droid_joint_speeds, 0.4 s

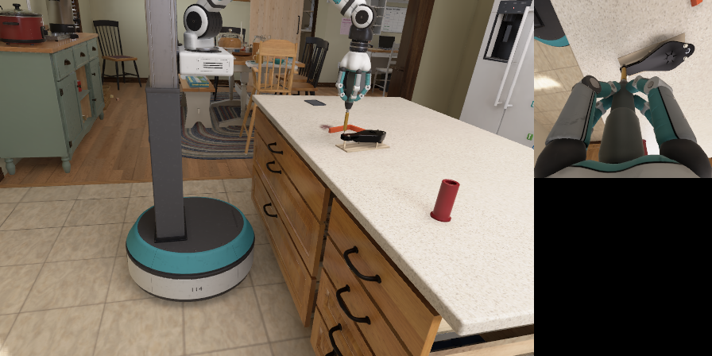R joints 38 38 87 -1 56 26, 530 -375 947, -2 0 -100, 44 -90 -1, 24, tips 0 -20 146, 20 -6 146, 12 17 145, -11 16 146, -18 -6 145. Torso joints 680. Base. Camera -66 -1501 1184, 25 88 -41, 97 -24 6

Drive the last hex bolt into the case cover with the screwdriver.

[0.00, 0.00, 0.00, 0.00, -0.01, 0.00, 0.94, 0.000, 0.001, -0.002, 0.000, -0.002, -0.002, 0.002, 0.000, 0.002, 0.000, 0.000, 0.000, 0.000, 0.000, 0.000, 0.000, 0.000, 0.000, 0.000]
